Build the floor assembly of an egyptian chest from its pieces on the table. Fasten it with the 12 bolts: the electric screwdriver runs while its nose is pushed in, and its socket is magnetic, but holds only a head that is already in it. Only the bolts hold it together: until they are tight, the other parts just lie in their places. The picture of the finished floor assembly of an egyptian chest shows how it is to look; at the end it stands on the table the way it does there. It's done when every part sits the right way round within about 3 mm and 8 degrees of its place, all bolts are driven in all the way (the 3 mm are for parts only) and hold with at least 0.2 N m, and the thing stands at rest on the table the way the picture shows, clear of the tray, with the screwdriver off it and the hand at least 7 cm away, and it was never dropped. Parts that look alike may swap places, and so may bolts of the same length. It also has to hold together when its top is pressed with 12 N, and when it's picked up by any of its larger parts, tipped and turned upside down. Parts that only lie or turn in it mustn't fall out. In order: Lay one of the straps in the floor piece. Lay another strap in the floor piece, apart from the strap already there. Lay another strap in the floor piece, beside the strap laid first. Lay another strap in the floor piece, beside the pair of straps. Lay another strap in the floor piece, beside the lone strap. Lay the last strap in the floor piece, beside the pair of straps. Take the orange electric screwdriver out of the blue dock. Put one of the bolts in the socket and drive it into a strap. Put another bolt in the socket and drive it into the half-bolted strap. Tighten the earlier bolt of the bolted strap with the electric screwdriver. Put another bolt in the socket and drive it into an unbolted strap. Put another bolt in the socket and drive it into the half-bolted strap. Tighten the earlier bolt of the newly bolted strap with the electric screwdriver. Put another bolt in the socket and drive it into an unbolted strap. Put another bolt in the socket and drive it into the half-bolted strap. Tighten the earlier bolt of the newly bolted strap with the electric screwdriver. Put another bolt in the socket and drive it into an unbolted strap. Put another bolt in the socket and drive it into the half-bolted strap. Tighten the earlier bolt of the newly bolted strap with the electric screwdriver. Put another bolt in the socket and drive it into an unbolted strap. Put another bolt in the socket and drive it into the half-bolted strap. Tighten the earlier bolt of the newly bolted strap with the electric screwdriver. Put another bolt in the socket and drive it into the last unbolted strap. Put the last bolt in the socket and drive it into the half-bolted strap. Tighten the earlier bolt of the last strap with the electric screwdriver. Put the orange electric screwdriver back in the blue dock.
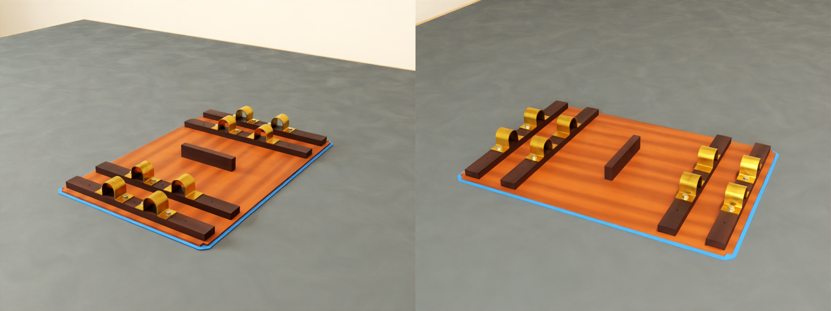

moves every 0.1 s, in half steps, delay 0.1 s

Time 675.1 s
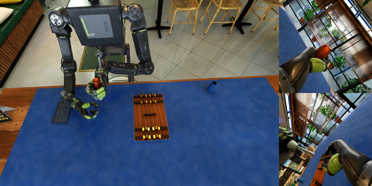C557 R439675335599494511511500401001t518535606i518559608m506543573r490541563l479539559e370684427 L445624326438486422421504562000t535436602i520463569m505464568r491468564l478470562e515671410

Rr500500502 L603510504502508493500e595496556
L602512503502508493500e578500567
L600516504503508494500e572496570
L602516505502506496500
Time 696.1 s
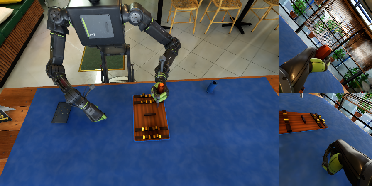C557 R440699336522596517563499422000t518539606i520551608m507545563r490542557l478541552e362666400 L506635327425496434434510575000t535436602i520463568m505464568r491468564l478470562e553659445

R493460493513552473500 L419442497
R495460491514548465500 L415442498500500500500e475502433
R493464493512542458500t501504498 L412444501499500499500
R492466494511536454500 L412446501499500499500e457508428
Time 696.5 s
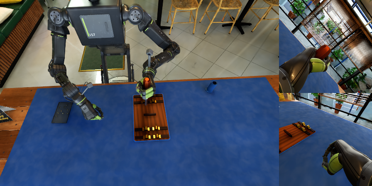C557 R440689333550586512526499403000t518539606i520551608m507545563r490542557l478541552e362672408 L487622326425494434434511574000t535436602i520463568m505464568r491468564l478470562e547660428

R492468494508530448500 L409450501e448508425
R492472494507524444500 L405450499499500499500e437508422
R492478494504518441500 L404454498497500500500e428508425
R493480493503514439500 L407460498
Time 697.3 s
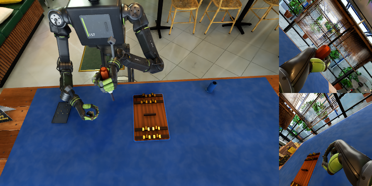C557 R439677329598518497497501400000t518539606i520551608m507545563r490542557l478541552e367683426 L447605324425492435434513574000t535436602i520463568m505464568r491468564l478470562e514663400

R500492500499502465500e520506509 L415480498
R500494500499502479500e514504503 L428484500499500499500
R501496501497500489500 L448490500
R503496503500500494500e497500497 L469492502
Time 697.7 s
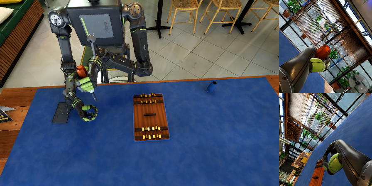C557 R439675328600496495495501400000t518539606i520551608m507545563r490542557l478541552e370684427 L431602323425491435434514574000t535436602i520463568m505464568r491468564l478470562e502661395

L486494502r498488489
Ll500489484
L500498503
hold
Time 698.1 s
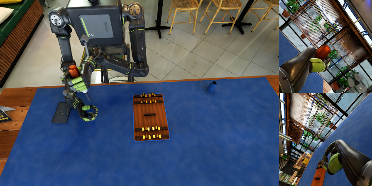C557 R439675329600494495495501400000t518539606i520551608m507545563r490542557l478541552e369684427 L426601323425491435434514574000t535436602i520463568m505464568r491468564l478470562e497661394

R500498503
hold
hold
hold
Lr499488489
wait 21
Ll499490485
L500500503i501490490
L500510503500504500500
L498526504501510499500e524510510
L496544504500516497500
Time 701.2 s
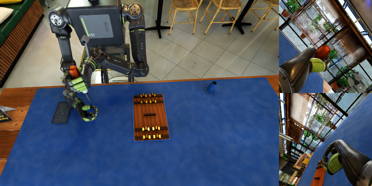C557 R439675329600494495495501400000t518539606i520551608m507545563r490542557l478541552e369684427 L426603323423491436436514575000t535436602i520463568m505464568r491468564l478470562e499662396

L493558507500520497500r498489488e542518527
L494566508500522497500
L494562508500520497500e539516526
L494556506502516496500
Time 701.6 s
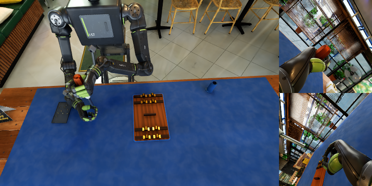C557 R439675329600494495495501400000t518539606i520551608m507545563r490542557l478541552e369683427 L424615324416491447446515583000t535436602i520463568m505464568r491468564l478470562e505666401

L496544504502510496500
L497534503500506497500l500489484
L500526503i501490489e504510513
L501514501r499488489
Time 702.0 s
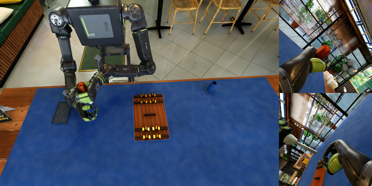C557 R439675329600494495495501400000t518539606i520551608m507545563r490542557l478541552e369684427 L423626325411493454454515587000t535436602i520463568m505464568r490468564l478470562e509670406

L501504501
L499500501
Rt501504498
hold
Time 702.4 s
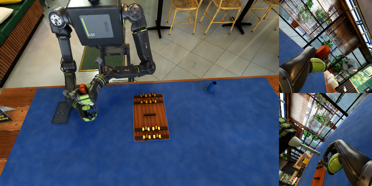C557 R439675329600494495495501400000t518539606i520551608m507545563r490542557l478541552e369684427 L423628325411493454454515587000t535436602i520463568m505464568r491468564l478470562e509671407

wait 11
Li502490489
hold
hold
hold
hold
hold
hold
Li501490489
hold
hold
hold
hold
hold
hold
hold
hold
hold
L501498501
L503500500501500501500
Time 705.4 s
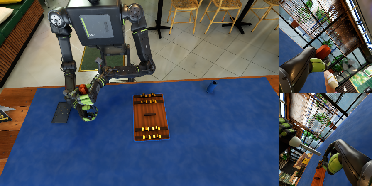C557 R439675329600494495495501400000t518539606i520551608m507545563r490542557l478541552e369684427 L423628325411493454454515587000t535436602i520463568m505464568r491468564l478470562e509671407

L504502499
R501496501 L504502499503500500500
L504502499504500502500e507496499
L503502500i501490489
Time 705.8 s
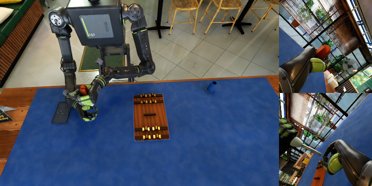C557 R439675329600494495495501400000t518539606i520551608m507545563r490542557l478541552e369684427 L424629324412492454453513587000t535436602i520463568m505464568r491468564l478470562e509671408

L501502501
L500500503
R500498503 L500498503
hold
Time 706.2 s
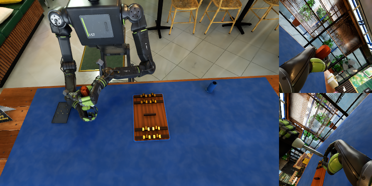C557 R439675329600494495495501400000t518539606i520551608m507545563r490542557l478541552e369684427 L424630324412492454453512588000t535436602i520463568m505464568r491468564l478470562e509671408

hold
hold
Ll499490485
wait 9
Ll500489485
L500498503
L500500503
L501500501
L501500501500502500500
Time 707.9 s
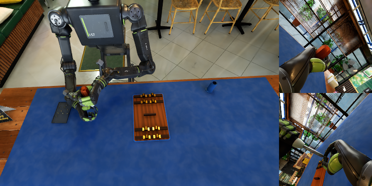C557 R439675329600494495495501400000t518539606i520551608m507545563r490542557l478541552e369684427 L424630324412492454453512588000t535436602i520463568m505464568r491468564l478470562e509671408

hold
L500498503500504497500
L498496504500506497500
L500496506499506499500
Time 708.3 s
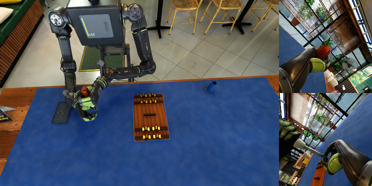C557 R439675329600494495495501400000t518539606i520551608m507545563r490542557l478541552e369684427 L424631324410492457456512589000t535436602i520463568m505464568r491468564l478470562e510671408

L501498507500506500500r499489488
L500498506501506499500
L498496504
L499496501499498499500m500490491
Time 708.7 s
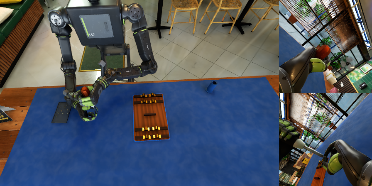C557 R439675329600494495495501400000t518539606i520551608m507545563r490542557l478541552e369684427 L424631325409492460459512590000t535436602i520463568m505464568r491468564l478470562e512670408

L497496500500494500500
L499496499501492499500
L500496497501494499500l500490484e490502498
L503498497500494500500e492504500
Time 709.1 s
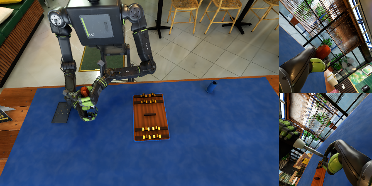C557 R439675329600494495495501400000t518539606i520551608m507545563r490542557l478541552e369684427 L423631324411492456455513589000t535436602i520463568m506464568r491468564l478470562e510671408

L504498499500492500500
L503496500500492500500m500490490
L503496500500492500500
L501498501500494500500
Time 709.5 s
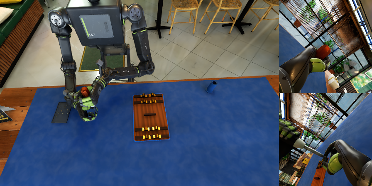C557 R439675329600494495495501400000t518539606i520551608m507545563r490542557l478541552e369684427 L424631323413492451451512586000t535436602i520463568m506464568r491468564l478470562e508672409

L500498503499496499500
hold
L498498504501502499500
L498498504501506499500r498488489
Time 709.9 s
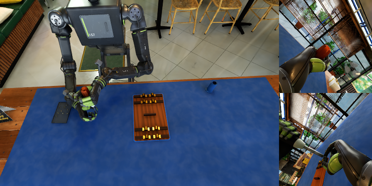C557 R439675329600494495495501400000t518539606i520551608m507545563r490542557l478541552e369684427 L424631323414491449449512585000t535436602i520463568m506464568r491468564l478470562e506673410

L498496504500508500500e516490493
L498498504500508500500
L498498504500508500500
L498498507499512499500m499490490
